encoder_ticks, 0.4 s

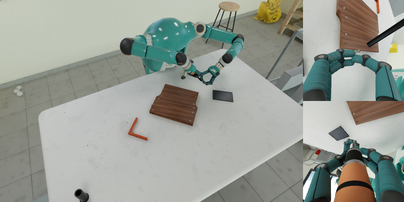R joints 148 72 -110 115 -37 43 23, 447 -25 231, -4 63 -78, -91 -35 -24, 25, tips 0 -22 145, 12 22 146, -12 19 146. L joints 72 73 -43 122 -75 53 -73, 436 68 103, 0 -74 -67, -62 -52 58, 0, tips 0 5 128, 12 -5 129, -12 -5 130. Torso joints 372. Base. Camera 1151 -687 1065, -58 27 -77, 44 90 -1
3734,2872,796,3356,1625,2543,2306,25,0,-22,145,12,22,146,-12,19,146,2867,2875,1554,3436,1200,2646,1216,0,0,5,128,12,-5,129,-12,-5,130,372,0,0,2048

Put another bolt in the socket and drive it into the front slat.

3728,2849,785,3359,1622,2513,2345,10,0,-7,139,12,7,141,-12,11,143,2867,2876,1555,3436,1200,2645,1216,0,0,3,127,12,-3,129,-12,-3,129,372,0,0,2048
